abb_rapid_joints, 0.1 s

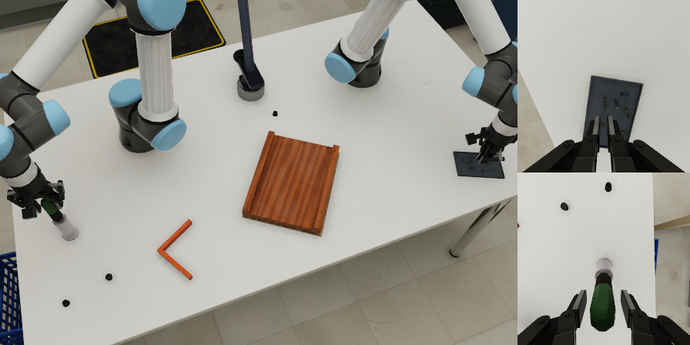R joints -64 -10 124 114 90 -56, 350 -702 178, 0 2 -100, -14 -99 -2, 48. L joints -30 17 113 130 90 45, 580 564 73, -1 0 -100, -96 27 1, 9. Camera 1102 -386 1228, -52 19 -83, 35 94 0
T_ROB_R: MoveAbsJ [-63.8,-9.8,124.2,113.8,89.9,-55.7], vmax, fine, tool0;
T_ROB_R: g_MoveTo 48.1;
T_ROB_L: MoveAbsJ [-29.7,17.3,113.3,130.4,90.4,44.8], vmax, fine, tool0;
T_ROB_L: g_MoveTo 9.2;

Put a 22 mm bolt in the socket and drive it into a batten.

T_ROB_R: MoveAbsJ [-63.5,-8.7,126.0,117.1,90.2,-54.9], vmax, fine, tool0;
T_ROB_L: g_MoveTo 9.6;
